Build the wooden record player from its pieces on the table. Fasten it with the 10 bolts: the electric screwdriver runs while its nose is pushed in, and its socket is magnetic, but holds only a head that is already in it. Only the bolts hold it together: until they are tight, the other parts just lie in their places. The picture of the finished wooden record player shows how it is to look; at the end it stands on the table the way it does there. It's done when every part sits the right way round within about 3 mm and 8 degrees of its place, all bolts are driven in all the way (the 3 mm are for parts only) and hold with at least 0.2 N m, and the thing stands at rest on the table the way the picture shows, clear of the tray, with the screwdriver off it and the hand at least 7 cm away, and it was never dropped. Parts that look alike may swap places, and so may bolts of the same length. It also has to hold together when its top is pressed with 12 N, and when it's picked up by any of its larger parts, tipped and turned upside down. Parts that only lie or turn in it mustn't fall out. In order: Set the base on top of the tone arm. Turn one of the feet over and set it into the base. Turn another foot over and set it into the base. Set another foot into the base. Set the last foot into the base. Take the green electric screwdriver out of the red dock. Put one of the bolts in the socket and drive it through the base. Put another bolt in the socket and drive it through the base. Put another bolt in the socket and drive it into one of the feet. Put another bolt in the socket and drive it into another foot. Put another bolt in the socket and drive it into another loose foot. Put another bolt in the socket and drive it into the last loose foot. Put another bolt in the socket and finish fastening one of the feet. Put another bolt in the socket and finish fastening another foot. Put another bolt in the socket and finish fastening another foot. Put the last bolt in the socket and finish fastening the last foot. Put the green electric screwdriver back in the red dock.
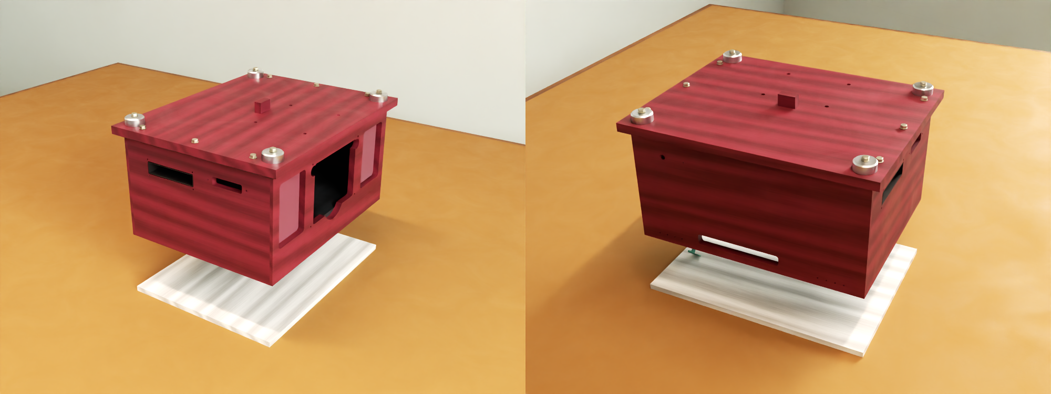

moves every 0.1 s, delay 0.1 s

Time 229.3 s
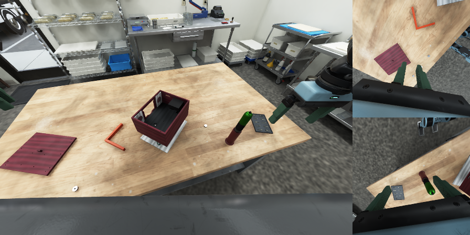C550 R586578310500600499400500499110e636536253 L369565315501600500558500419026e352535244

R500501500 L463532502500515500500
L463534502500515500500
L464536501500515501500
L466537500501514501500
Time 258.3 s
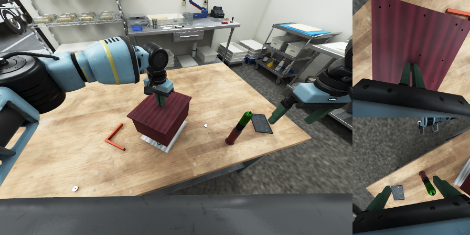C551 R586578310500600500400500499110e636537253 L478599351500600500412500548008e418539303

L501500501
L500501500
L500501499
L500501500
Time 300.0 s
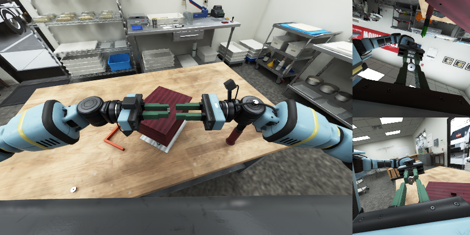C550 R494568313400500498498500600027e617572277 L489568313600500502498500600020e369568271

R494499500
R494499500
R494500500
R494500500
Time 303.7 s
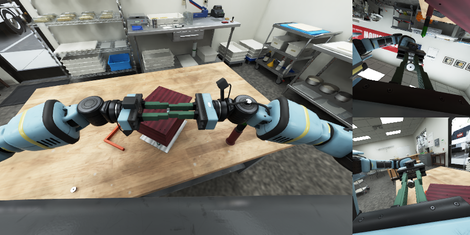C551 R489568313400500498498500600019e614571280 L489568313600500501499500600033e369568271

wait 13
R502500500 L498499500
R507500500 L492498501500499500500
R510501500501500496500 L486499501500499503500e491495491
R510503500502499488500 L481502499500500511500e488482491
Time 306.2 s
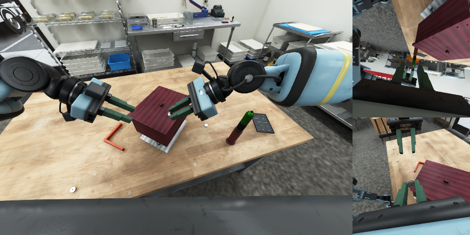C551 R490574314422563497486487598019e605531290 L459571311576565502497499600033e359543260

R494513503507493472500e451463513 L444506494499500527500e496486488
R494514503506492472500 L444506494499501527500
R493513502505492472500 L443505495499501528500
R494516501503491471500 L441506497499500530500
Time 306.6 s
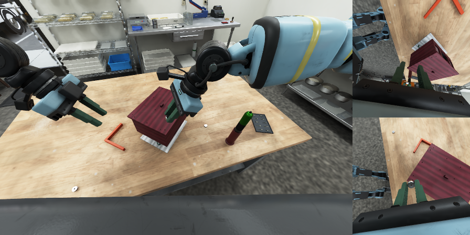C550 R487581316455589499470486595019e585517297 L434575310543590502497499600033e356539255

R493514502503490474500 L443502499499500528500e499491496
R493520502502489478500 L448502497499501522500
R494521502502490484500 L458502496499501514500
R497519501501494492500 L472503496499501507500
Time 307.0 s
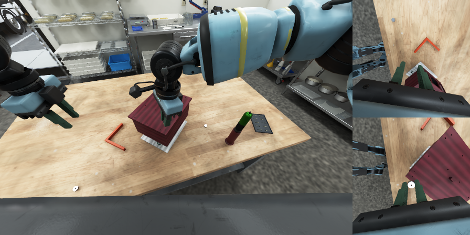C550 R485589318493600499453498588019e561513300 L410577310506600502497498600033e355538253

R499510502 L486501498
hold
R500501500
hold
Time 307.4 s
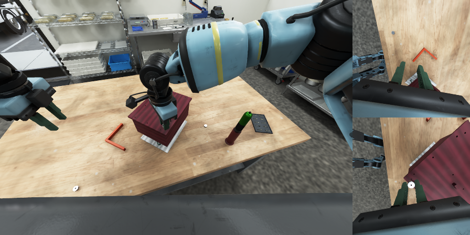C550 R484595318500600500449500586019e555516301 L401578308500600501498499600033e354539249

hold
hold
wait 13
R500501500
R500503500
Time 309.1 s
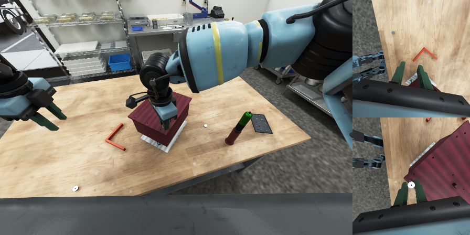C550 R484595318500600500449500586019e555516301 L402578308500600501498499600033e354539249

R499505499
R499506499
R499507500
R500506501
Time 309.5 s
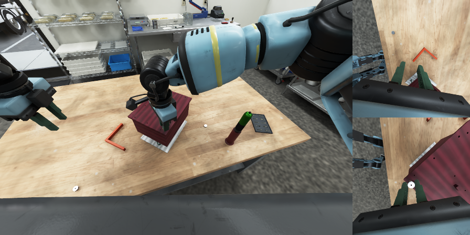C550 R484597318500600500449500586019e555517301 L402578308500600501498499600033e354539249

R500506501
R500506500
R499506500
R499505500
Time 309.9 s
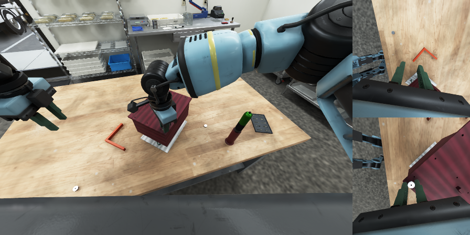C550 R483599318500600500449500586019e554518302 L402578308500600501498499600033e354539249

R500505501
R500506501
R500500500
hold
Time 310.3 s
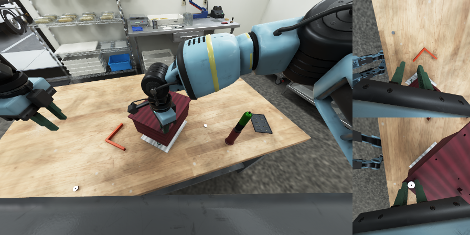C550 R483601318500600500449500586019e554519302 L402578309500600501498499600033e354539250

hold
hold
hold
hold
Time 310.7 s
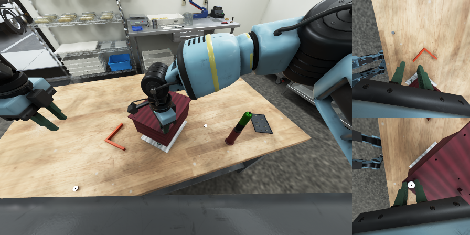C551 R483601318500600500449500586019e554519302 L402578308500600501498499600033e354539249

hold
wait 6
R501500500500500500515
R501500500499500500511
hold
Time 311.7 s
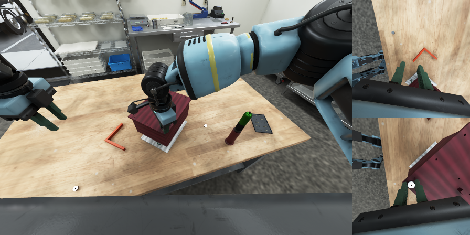C550 R483601318500600500449500586027e554519302 L402578308500600501498499600033e354539249

hold
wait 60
R500499500 L500500499
R500495501 L498502495
R503488501501499501500 L495505490
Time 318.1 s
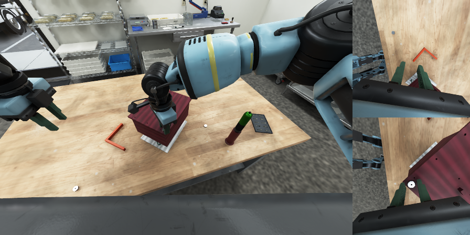C551 R483600318500600499449501586030e554519302 L402578308500600501498499600033e354539249

R509478500 L491513482
R518472499 L488522475500500500503
R532474498 L486530471
R544480497 L485536470
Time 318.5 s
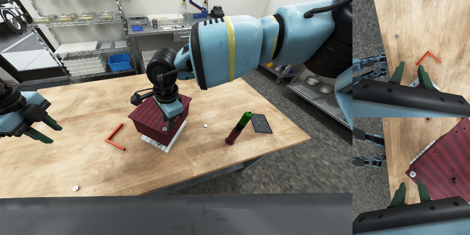C550 R489591318499600500448500585030e560515301 L397585299500600501498499600036e351542241

R549485497e546488487 L487539470
R550489497 L488541472
R550491496 L489542474
R551493496 L490543475
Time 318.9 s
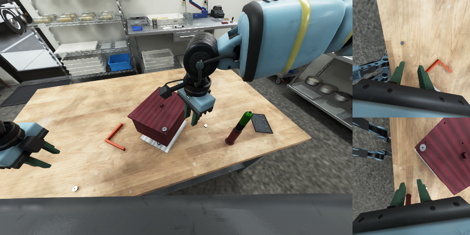C550 R510584316499600500448499585030e580509295 L391602287500600501498499600036e349546224

R551495496e544499479 L491543477
R551495496 L492543480e501502483
R549495496 L493546485
R548498495e539508474 L495548489
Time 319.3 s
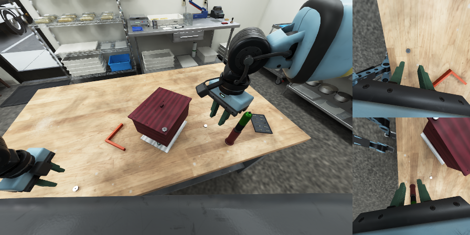C550 R532582315499600500448499585030e600510286 L388622277500600501498499600036e349547213

R548495496 L496544493
R549497496 L497541494
R550497497 L498530496
R550496498 L499517499
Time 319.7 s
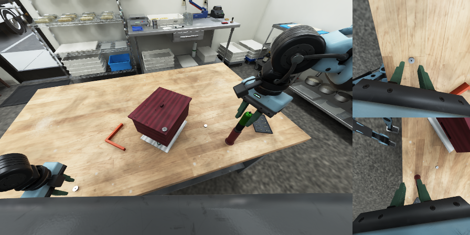C551 R554580313499600500448499585030e617515273 L386641274500600500498500600036e349548217

R550496496 L499507500
R550496494 L500502500
R547498494
R541500497
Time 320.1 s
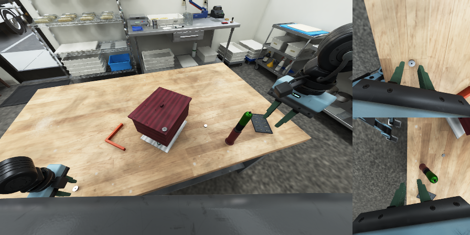C550 R575579311498600500448499585030e630523259 L386644274500600501498499600036e349549219

R528500499
R517500501 L500500500
R508500501
hold
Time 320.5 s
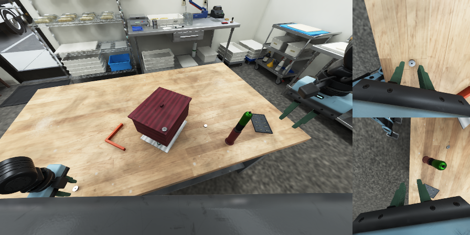C550 R587579310499600500448499585030e635529251 L386644274500600501498499600036e349549219

hold
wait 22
L500500500500500500503
L500502501
L500505501
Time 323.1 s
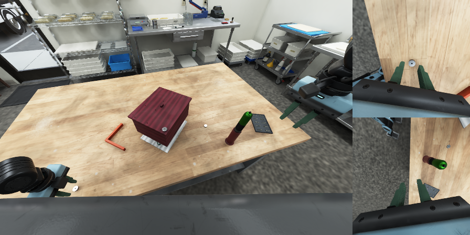C550 R587579310499600500448500585030e635530251 L386644274500600501498499600039e349549219

L500506501500500500494
L500506501
L500506501
L500506501
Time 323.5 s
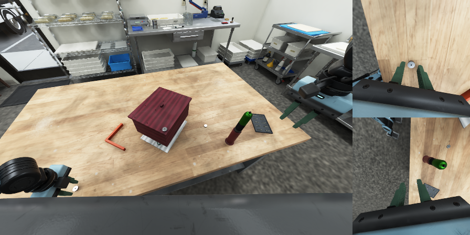C550 R587579310499600500448500585030e635530251 L386646274500600501498499600033e349549221

L500506501499500500500
L500506501
L500506501
L500506501
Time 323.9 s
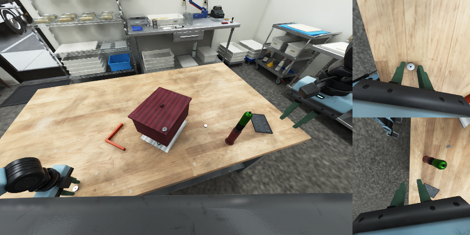C551 R587579310499600500448500585030e635530251 L386649275500600500498500600033e349550223

L500505500
L500505500
L500504500
L500500500
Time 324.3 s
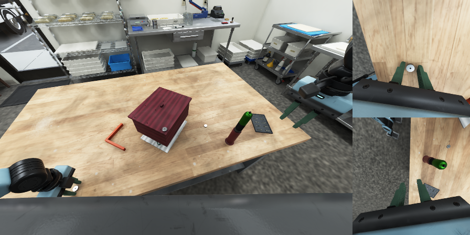C550 R587579311499600500448500585030e635530251 L386651275500600500498500600032e349551225

hold
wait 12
L500499500
L501497499
L501496499
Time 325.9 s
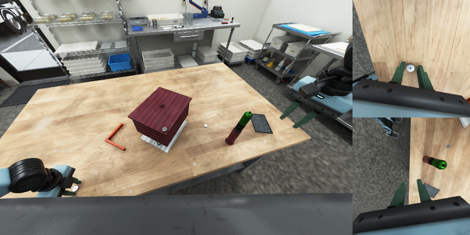C551 R587579310499600500448500585030e635530251 L386651275500600500498500600033e349551225

L501497499
hold
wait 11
L499500500
hold
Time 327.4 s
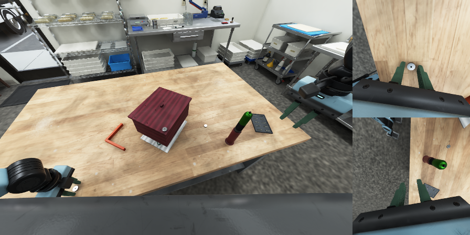C550 R587579310499600500448500585030e635530251 L387650275500600500498500600033e349550224

hold
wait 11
L500500500500500500468
hold
hold
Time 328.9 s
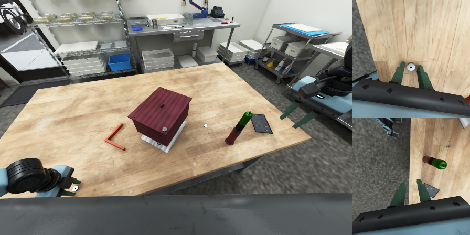C550 R587579310499600500448500585030e635530251 L386650275500600500498500600027e349550224

hold
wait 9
R498500500 L500498500
R494499500500501500500 L500492499
R485499501500503500500 L501483500
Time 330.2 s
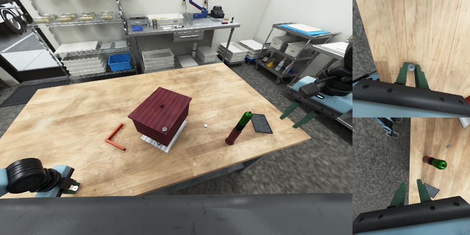C550 R586579310499600500448500585030e635529251 L386649275500600500498500600019e349550224

R472498502500507500500 L505471501
R460498502500510504500 L510462502
R450498502499510515500e491492515 L516458505
R444498502498509524503 L522458509
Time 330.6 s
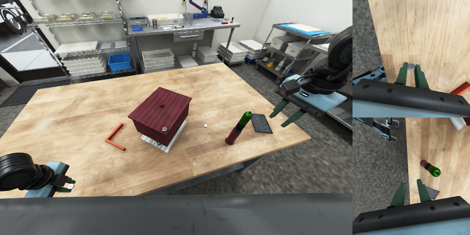C550 R575578311497600500456499590030e632526257 L389638275500600500498500600019e349548218

R442498501498509527500 L529458513
R441498501497508528496 L534460514500500498500
R439495502496507528500e495506511 L539463513500500491500
R439495502496507527500 L543466513500500485500
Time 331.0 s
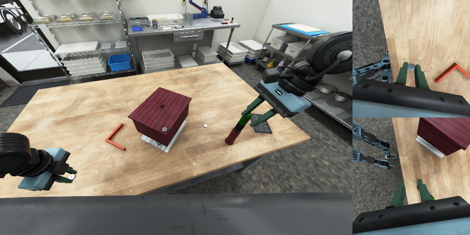C550 R550578312461592499471489595028e630528262 L400620280501600501498499600019e349548224

R440496502496507527500 L544469516500500482500
R441496502495507528500 L545470520500500480500
R443497502493506529500e491518519 L545472520500500480500e504494523
R451495501494505526500 L546472519500500480500
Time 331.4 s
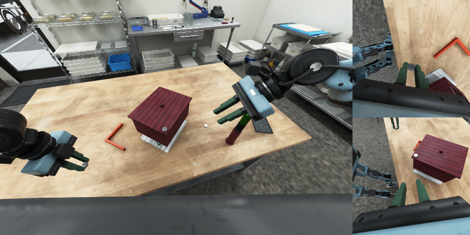C550 R524575312429570499486487598027e627531269 L419605286525597501498500600019e350547233

R473496501497504515500 L547474517500500481500
L548478516500500481500
R500499500 L550476518501499480500e508498527
L550476519501499480500
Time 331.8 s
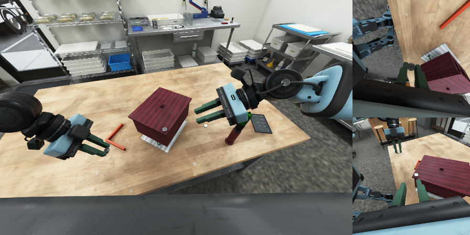C551 R511575313414552499493491599027e624537274 L439595295551586500499501600019e352547245

R500500500 L548476521501500479500
L547477521500500478500
L548477520500500477500
R495500500499500504500 L548478520501499476500
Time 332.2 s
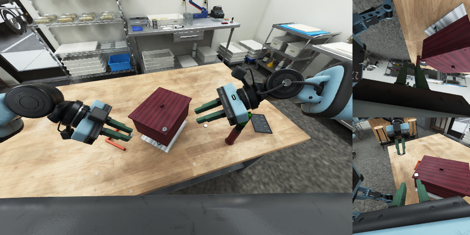C551 R511574313414551499494491599027e624537274 L460584303574567501499501600019e357548257

R480498501496501515500 L547481520501499474500e516520526
R468496503493502524500 L545484519501500471500
R469494504493502528500e491550510 L536487516501500470500
R475492504496502528500e490552504 L526489511501499472500
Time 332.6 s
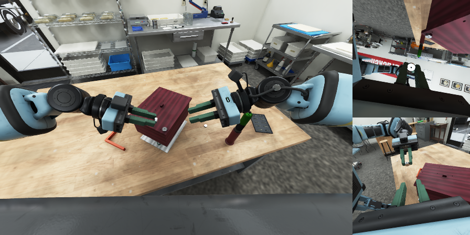C550 R503573313406534498496495600027e622546277 L481574310594535500499501600019e364556269

R484495502498502523500 L516493506500499478500e515549497
R492497501498501516500 L508497504500499485500
R498498501499501508500 L503500502500499492500e507525495
R499499501500500503500
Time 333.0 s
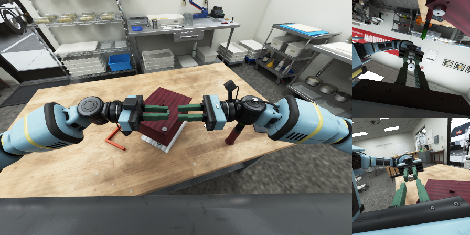C550 R496571314400502499499500600027e618566278 L489571314600502501499501600019e371575270

R500500500
hold
hold
hold
L500500500
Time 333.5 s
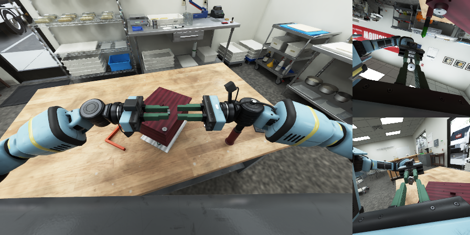C550 R496571314400499499499500600027e618568277 L489571314600500502498501600019e371578269

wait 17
R499500500
R497500500
R495500500
R494499500
R494499500
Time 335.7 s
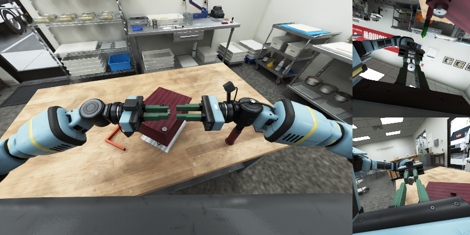C550 R495571314400499499499500600027e617568278 L489571314600500502498501600019e371578269

R494500500
R495500500
R495500500
R494500499
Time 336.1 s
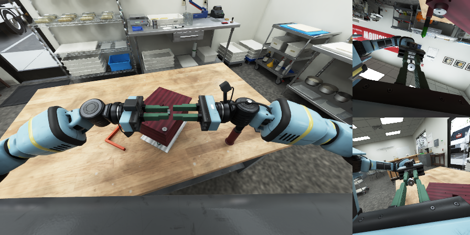C550 R492571314400499499499500600027e616568279 L489571314600500502498501600019e371578269

R494500499
R494500500499500500500
R495501500
R495500500
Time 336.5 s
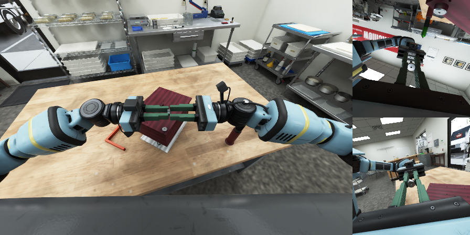C550 R490571314400499499499500600027e614569281 L489571314600500502498501600019e371578269

R494500500
R501500500
hold
hold
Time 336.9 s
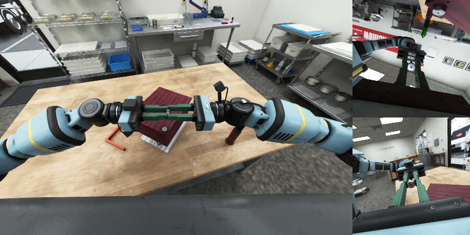C551 R489571314400499499499500600027e614569282 L489571314600500502498501600019e371578269

hold
hold
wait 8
R500500500500500500473
hold
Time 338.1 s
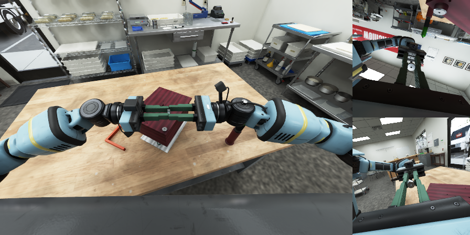C550 R489571314400499499499501600027e614569281 L489571314600500502498501600019e371578269

R500500500
hold
hold
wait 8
L500500500500500500514
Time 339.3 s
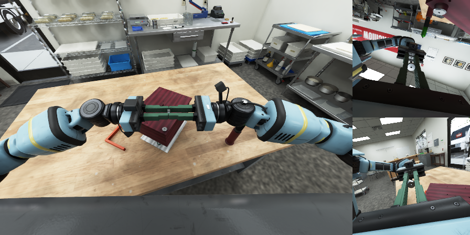C550 R489571314400499499499501600019e614569281 L489571314600500502498501600019e371578269

L500500500500500500513
hold
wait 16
R504500499 L496500500
R509500499 L490500500
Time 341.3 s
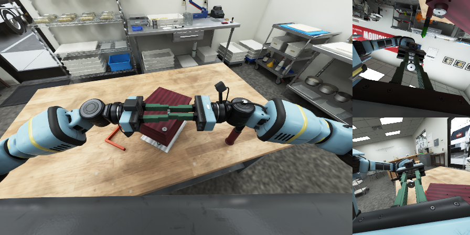C550 R489571314400499499499501600019e614569281 L489571314600500502498501600032e371578269

R511501501501500494500 L484500500500500505500e491493492
R510503504501500486500 L479502500500500513500
R508504509501500479500 L476503500500500521500
R507506513500499475500e495441513 L475505500500500526500
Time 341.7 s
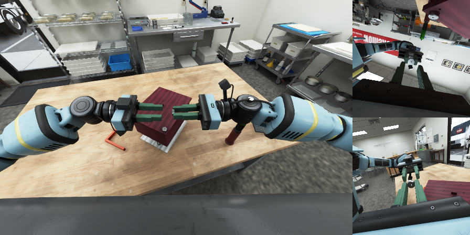C550 R493571314400509499499500600019e617561281 L483571314600509502498500600032e367573266

R507507519500500472500e486442514 L470505498499500528500
R508510525500500470500 L462506496499500530500
R509510531501500470500 L454505495500500530500
R509513535501500469500 L448507496500500530500
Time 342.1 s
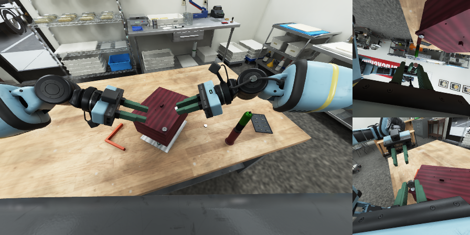C551 R496574322411546498498500600019e611536287 L469573313588548502498500600032e361555264

R509512537501501469500 L445506497499500529500
R510512538501501470500 L444506496499500528500
R512512538500500470500e446473515 L443505494499501528500
R512513538500500470500 L443504493499501528500e496488491
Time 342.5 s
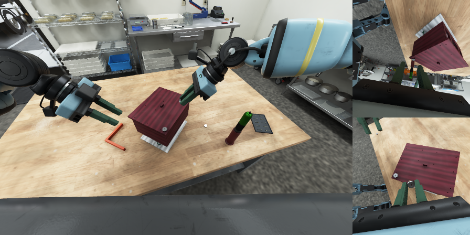C551 R501580338441580499498500600019e594519294 L446576312560580502497500600032e358546259

R510513537501500470500 L443504494499501528500
R509514535501500471500 L442503496500501530500e498487495
R509521532500500475500 L444505496499500527500
R508520530500499482500e456527512 L449503497499500521500
